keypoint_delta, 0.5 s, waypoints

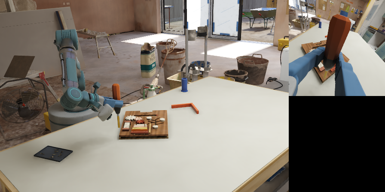R -142 520 1365, 75 35 57, 61 -1 -79, 33. Base. Camera 713, -2 34 94, 100 5 0

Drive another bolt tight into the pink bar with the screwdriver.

R315498432539504451508504464 B500500500
